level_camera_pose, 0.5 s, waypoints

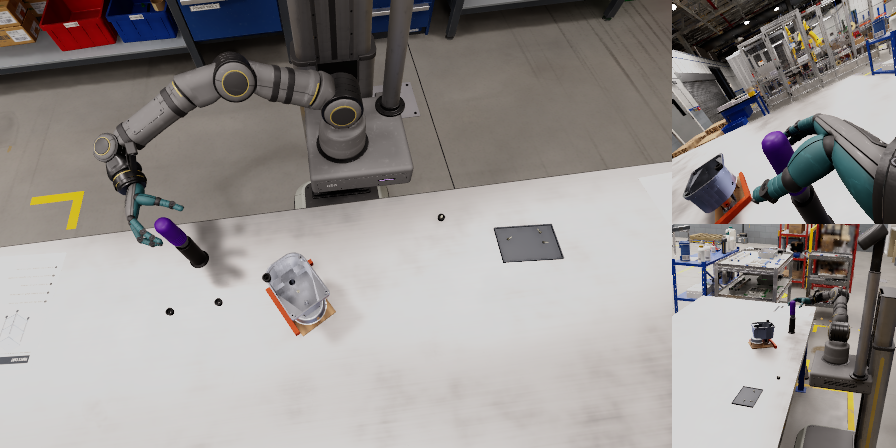R -387 683 360, 89 33 -33, -34 -1 -94, 72, tips 13 -3 105, 18 81 105, 3 81 105. Base. Camera 870, -4 89 46, 100 4 0
R403671340589533467466499406072t500500500i500500500m500500500 B500500500

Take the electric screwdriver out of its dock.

R402677341589528464463501407072
